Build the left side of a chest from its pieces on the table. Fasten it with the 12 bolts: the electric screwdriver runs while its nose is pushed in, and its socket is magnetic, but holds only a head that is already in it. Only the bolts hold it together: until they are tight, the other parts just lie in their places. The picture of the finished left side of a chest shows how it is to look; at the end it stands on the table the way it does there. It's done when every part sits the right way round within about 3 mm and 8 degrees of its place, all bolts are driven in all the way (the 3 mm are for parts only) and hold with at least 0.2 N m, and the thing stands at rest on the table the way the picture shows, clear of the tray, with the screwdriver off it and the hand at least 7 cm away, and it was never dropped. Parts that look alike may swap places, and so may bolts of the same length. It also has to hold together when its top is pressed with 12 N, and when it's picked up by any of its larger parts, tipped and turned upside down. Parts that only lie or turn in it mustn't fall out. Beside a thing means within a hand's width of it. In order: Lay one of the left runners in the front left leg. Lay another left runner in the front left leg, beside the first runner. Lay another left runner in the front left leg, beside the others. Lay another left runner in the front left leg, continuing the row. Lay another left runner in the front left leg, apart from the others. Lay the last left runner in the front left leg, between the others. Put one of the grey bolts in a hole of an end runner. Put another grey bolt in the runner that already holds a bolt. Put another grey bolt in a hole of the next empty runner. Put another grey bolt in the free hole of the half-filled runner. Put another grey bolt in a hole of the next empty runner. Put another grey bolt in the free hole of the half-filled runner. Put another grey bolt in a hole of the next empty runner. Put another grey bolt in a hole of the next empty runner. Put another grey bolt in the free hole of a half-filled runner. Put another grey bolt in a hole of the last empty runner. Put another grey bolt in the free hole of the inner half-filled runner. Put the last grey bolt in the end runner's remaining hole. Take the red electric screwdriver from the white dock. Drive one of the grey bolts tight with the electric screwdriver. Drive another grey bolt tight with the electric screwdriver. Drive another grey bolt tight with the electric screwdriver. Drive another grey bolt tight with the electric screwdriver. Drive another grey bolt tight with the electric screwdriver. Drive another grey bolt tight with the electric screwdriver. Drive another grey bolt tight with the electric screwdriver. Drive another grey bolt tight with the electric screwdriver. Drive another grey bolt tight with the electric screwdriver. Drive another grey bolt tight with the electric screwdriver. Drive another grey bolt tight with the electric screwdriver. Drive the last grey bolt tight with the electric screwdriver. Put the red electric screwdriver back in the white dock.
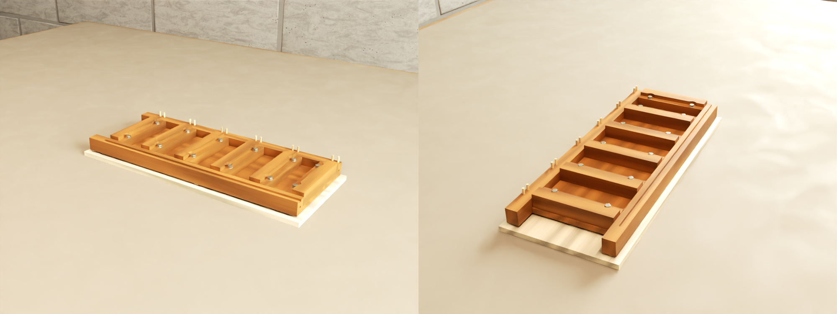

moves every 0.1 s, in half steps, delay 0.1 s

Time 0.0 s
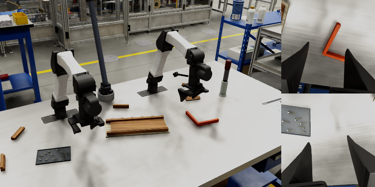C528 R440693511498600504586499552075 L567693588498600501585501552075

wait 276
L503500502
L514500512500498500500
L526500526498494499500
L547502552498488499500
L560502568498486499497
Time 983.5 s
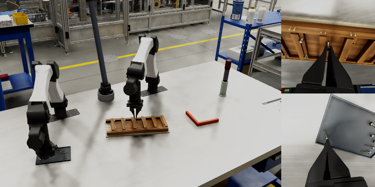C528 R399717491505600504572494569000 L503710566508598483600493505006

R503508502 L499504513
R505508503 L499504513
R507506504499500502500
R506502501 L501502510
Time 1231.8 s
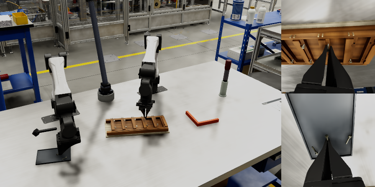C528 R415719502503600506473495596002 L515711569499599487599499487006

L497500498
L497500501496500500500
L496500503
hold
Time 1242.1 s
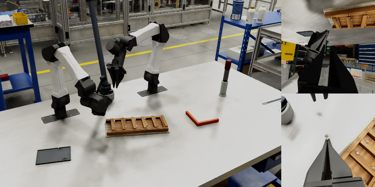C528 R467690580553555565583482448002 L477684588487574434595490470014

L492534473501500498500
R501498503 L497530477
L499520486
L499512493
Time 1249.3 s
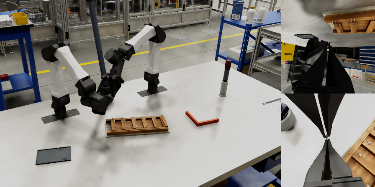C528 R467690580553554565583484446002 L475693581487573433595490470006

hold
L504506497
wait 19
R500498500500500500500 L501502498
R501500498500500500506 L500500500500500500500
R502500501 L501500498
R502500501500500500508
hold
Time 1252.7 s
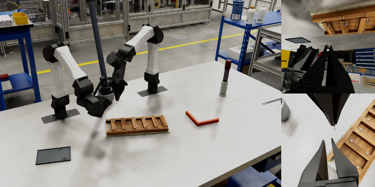C528 R465690566553564556579486441011 L485695572495581442596487474006

R484536399480518523500 L588512446527492492500
R477536398482518524500 L591514453528492495500
R472534399484518525500 L594516459529490498500
R465532402484518525500 L598516465527490501500
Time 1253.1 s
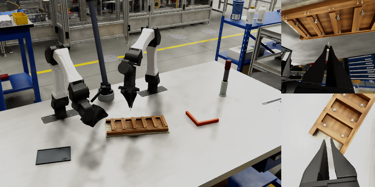C528 R461697545548578540572490432011 L502697562503591458597487478006

R460532404484518525500 L600516469526492503500
R453530409485518526500 L602518477527492506500
R448526413487518527500 L602520482525490509500
R441522416489518528500 L600520490522490510500
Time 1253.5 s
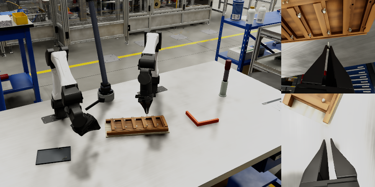C528 R453703527538589525565494424011 L522700557502597475598493483006

R439522417490518526500 L590520496517492510500
R435522420491518525500 L565524498511494509500
R429522423491520525500 L541530500508496507500
R425520426490520526500 L522530501
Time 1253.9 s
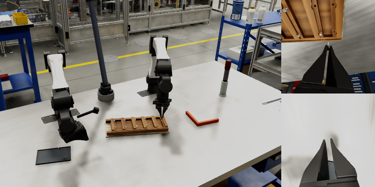C528 R440707511524596514555498417011 L536704556498599484599500488006

R425520430492518526500 L508530502
R423518433492518526500 L501520503503502502500
R423516441493518524500 L498510499
R437512457496514519500
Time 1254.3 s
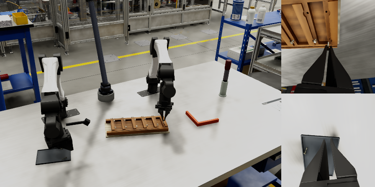C528 R426710498509599506544502410011 L537708557497599486599501487006

R456508473498510512500 L501504498
R477506487
hold
R497502498
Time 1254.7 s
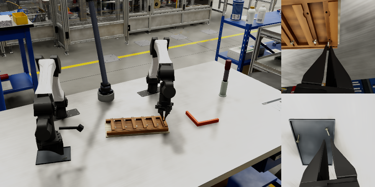C528 R420711495504600505541503409011 L537708557498599486599501488006

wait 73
R500504500502500501503 L499504497500500500500
R505506503
R509510505499500502496 L503504495
R514516508501500503500 L502508492501500498500
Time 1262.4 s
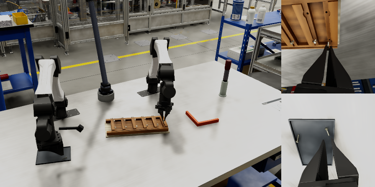C528 R421711495504600505541502409014 L537708557498599486599500488006

R516520512502500501497 L500512491
R514516508502500501497 L502514497
R509514505 L498514499
R504512500500500500497 L502514501
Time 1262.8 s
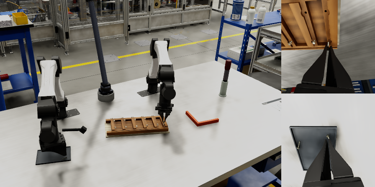C528 R423714496504600506541504409004 L537709556498599486599500487006

R502514501 L503510504
R501514503 L498504503501500498500
R499514502 L499502506
R503514504 L502502508500498500500
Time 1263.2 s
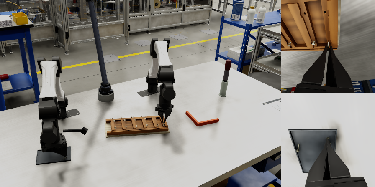C528 R424716496504600505541503409000 L537710556499599485599499487006

R503512504 L498502508
R503506506 L497502510
R505502507499500502500 L500502512
R506502510 L501502514
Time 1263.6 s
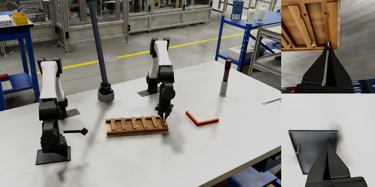C528 R424716497504600505541503409000 L537710557499599484599499488006

R506502510 L499502513
R503500511 L497502514503500499500
R501500510
R500498512 L500504512
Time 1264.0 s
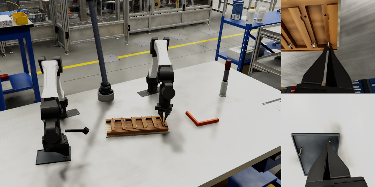C528 R425716499503600505541503409000 L537710557499599483599499487006

R501492507 L500506509506500501500
R502484501 L494504506
R502482497 L495504502507500499500
R503482495 L501506498
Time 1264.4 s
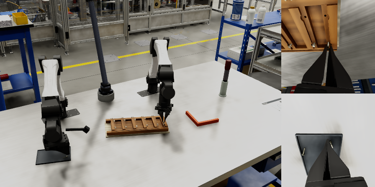C528 R426716500503600506541504409000 L537710557499599484599499487006

L500506496
R499490497 L497506496
R499492497 L500506496
L503506495
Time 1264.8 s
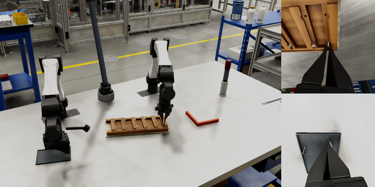C528 R426714500503600506541504409000 L537710557499599486599499488006

L501506494
L500506491
hold
L499506493497500501500
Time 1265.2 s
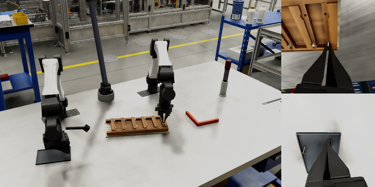C528 R426714499503600505541503409000 L537710557499599487599500488006

L500506496496500500500
L500508500
L502504501
L499496502
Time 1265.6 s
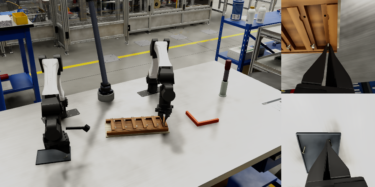C528 R426714499503600505541503409000 L537712557499599486599499488006

hold
hold
hold
hold
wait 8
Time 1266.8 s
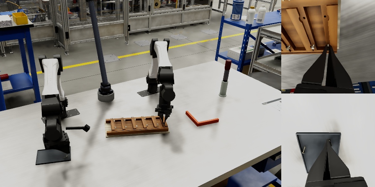C528 R426714499503600505541503409000 L537712557499599486599499488006

hold
hold
hold
hold
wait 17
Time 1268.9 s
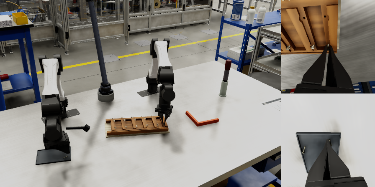C528 R426714499503600505541503409000 L537712557499599486599499488006

hold
hold
hold
hold
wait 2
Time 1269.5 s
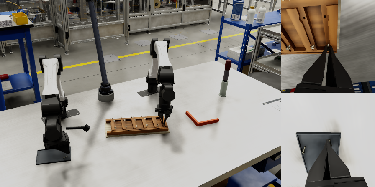C528 R426714499503600505541503409000 L537712557499599486599499488006

hold
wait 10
R500494500498500499514
R494492494498492499508 L502496501
R488490489500478500507 L502500501499500502507
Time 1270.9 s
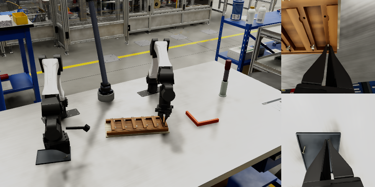C528 R426714499504600505543503410006 L537712557499599486599499488006

R480488482501470498500
R477490480501468498500 L500498500499500502514
R480496486501478498500 L502498501498502499503
L502498501498502499495
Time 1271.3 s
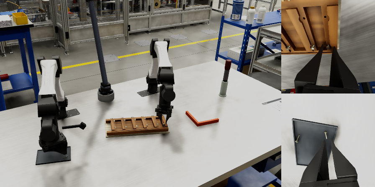C528 R422711496504600505559502419011 L537712557499599486599500488009

R497500498500496500500
L503498499499500502495
hold
hold
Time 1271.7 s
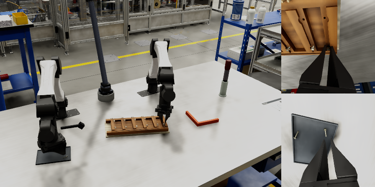C528 R422711495504600505560501420011 L537712557498599486599500487010

R499500502 L501490498
L501484498498500499503
L501472498
L501462498
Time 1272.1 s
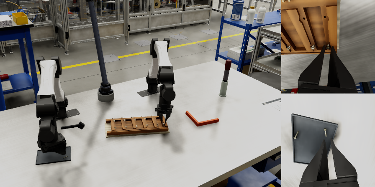C528 R422711495504600505560501420011 L537710557498599486599500487013

L501458498
L501462498
L502472501
hold
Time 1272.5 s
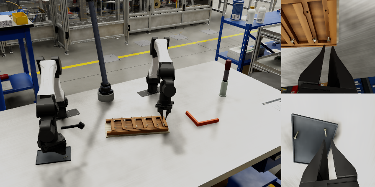C528 R422711495504600505560501420011 L537705557498599486599500487013

hold
hold
hold
hold
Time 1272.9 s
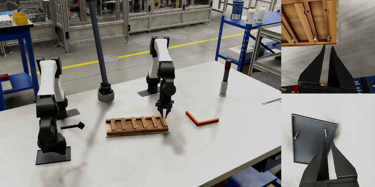C528 R422711495504600505560501420011 L537705557498599486599500487013

hold
hold
hold
hold
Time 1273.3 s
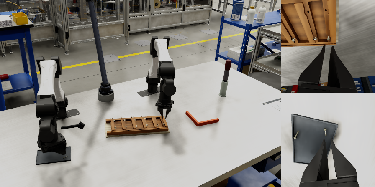C528 R422711495504600505560501420011 L537705557498599486599500487013

hold
hold
hold
hold
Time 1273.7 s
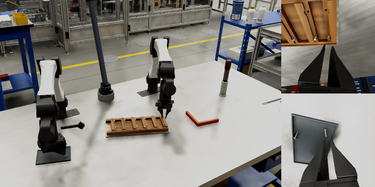C528 R422711495504600505560501420011 L537705557498599486599500487013

hold
hold
hold
hold
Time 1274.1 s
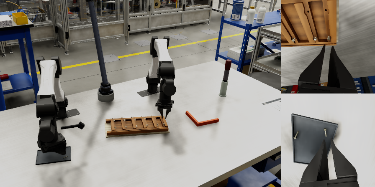C528 R422711495504600505560501420011 L537705557498599486599500487013

hold
hold
hold
hold
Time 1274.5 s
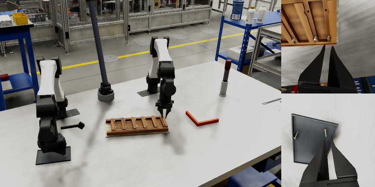C528 R422711495504600505560501420011 L537705557498599486599500487013

hold
hold
hold
hold
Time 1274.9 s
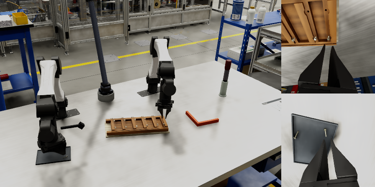C528 R422711495504600505560501420011 L537705557498599486599500487013

hold
hold
hold
hold
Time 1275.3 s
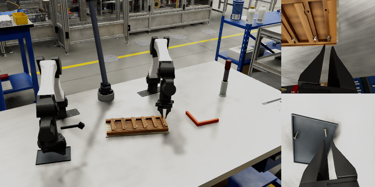C528 R422711495504600505560501420011 L537705557498599486599500487013

hold
hold
hold
hold
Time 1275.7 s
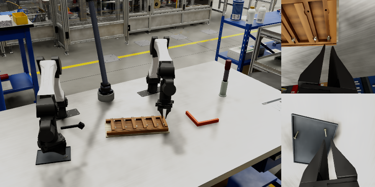C528 R422711495504600505560501420011 L537705557498599486599500487013

hold
hold
hold
hold
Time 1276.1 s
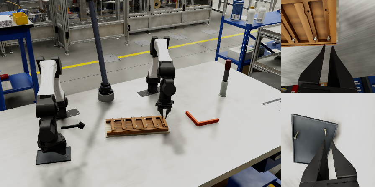C528 R422711495504600505560501420011 L537705557498599486599500487013

hold
R499502502502502501503
R499506502500508500500
R498510503500516500496
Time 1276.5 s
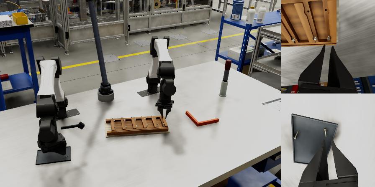C528 R422711495504600504559501419014 L537705557498599486599500487013

R498518508502524501500
R498520508500528500500
R497518505500524500500
R497516501500516500500
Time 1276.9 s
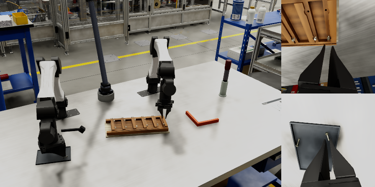C528 R421716497504600505545503411008 L537704557498599486599500487013

R498516499
R499516502500502500503
R501514503500500500503
R500510500501502498497
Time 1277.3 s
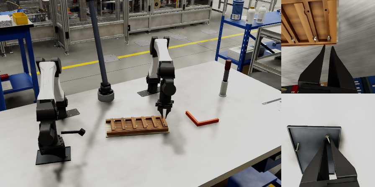C528 R421718497504600505543503410011 L537704557498599486599500487013

hold
hold
R499508502502500501497
R499510502
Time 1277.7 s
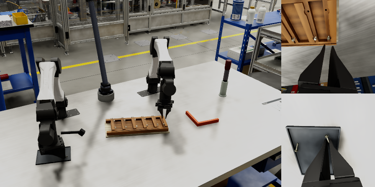C528 R421718497504600505542503409002 L537704557498599486599500487013

hold
hold
hold
hold
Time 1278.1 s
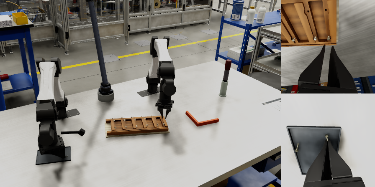C528 R421718497504600505542503409002 L537704557498599486599500487013

hold
hold
hold
hold
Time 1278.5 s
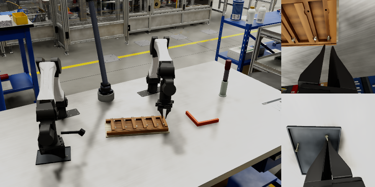C528 R421718497504600505542503409002 L537704557498599486599500487013

hold
hold
hold
hold
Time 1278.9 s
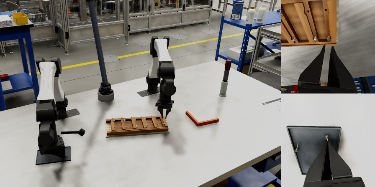C528 R421718497504600505542503409002 L537704557498599486599500487013

hold
hold
hold
hold
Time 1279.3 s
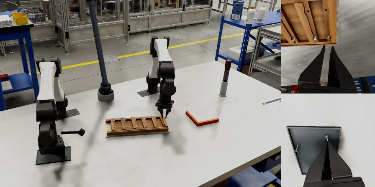C528 R421718497504600505542503409002 L537704557498599486599500487013

hold
hold
hold
hold
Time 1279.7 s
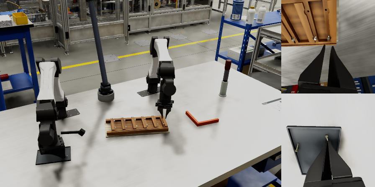C528 R421718497504600505542503409002 L537704557498599486599500487013

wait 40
R500508500 L497492498
R500498500 L487490499497500498500
R501488498500500500500 L474486501495502497500
R505474498 L459480504491504495500
R512464500497498498500 L445476508489506491500
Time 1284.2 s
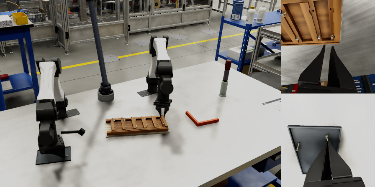C528 R421717497504600506543503410002 L534703557499599484599498486013

R529458510497496494500 L438472513486506492500
R549460523499492486500 L434470516486506492500
R567470540502488480500 L436468519485506494500
R574480556506486478500 L437468522485506494500
